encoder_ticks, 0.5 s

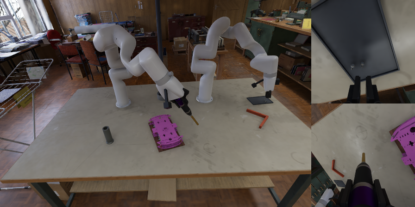R joints 18 18 19 92 25 59 44, 516 88 291, -8 51 -86, -36 -82 -45, 31. L joints 23 -29 -109 140 -53 29 -154, 134 768 59, 7 18 -98, -94 35 0, 8. Camera 1165 11 724, -83 -6 -55, -2 100 -8
2250,2253,2263,3096,2338,2722,2550,31,2310,1719,811,3640,1441,2380,297,8

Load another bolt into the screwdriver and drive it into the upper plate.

2249,2253,2264,3094,2339,2723,2550,0,2354,1715,759,3642,1398,2352,333,9
